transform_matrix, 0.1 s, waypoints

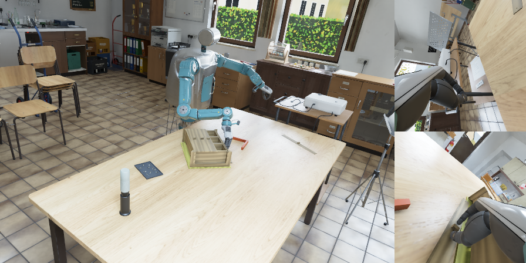R 468 -442 24, -4 -10 -99, 45 -89 7, 11, tips 15 29 125, 15 66 125, 6 44 74. L 544 279 181, -8 50 -86, -97 -25 -6, 0, tips 15 -43 123, 17 -50 124, 7 -45 63. Base. Camera 887 -2039 841, -33 85 -40, 91 40 10
right matrix: 0.890 0.455 -0.045 0.468 0.448 -0.888 -0.104 -0.442 -0.087 0.073 -0.994 0.024; gripper: 0.011; thumb: 0.015 0.029 0.125; index: 0.015 0.066 0.125; middle: 0.006 0.044 0.074
left matrix: 0.247 -0.966 -0.076 0.544 -0.828 -0.251 0.501 0.279 -0.503 -0.061 -0.862 0.181; gripper: 0.000; thumb: 0.015 -0.043 0.123; index: 0.017 -0.050 0.124; middle: 0.007 -0.045 0.063
base: 0.000 0.000 0.000

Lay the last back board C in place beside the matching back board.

right matrix: 0.884 0.466 -0.044 0.468 0.459 -0.882 -0.103 -0.442 -0.087 0.071 -0.994 0.023; thumb: 0.014 0.030 0.124; index: 0.015 0.065 0.125
left matrix: 0.241 -0.967 -0.083 0.544 -0.825 -0.249 0.507 0.279 -0.510 -0.054 -0.858 0.181; thumb: 0.016 -0.047 0.121; index: 0.018 -0.045 0.122
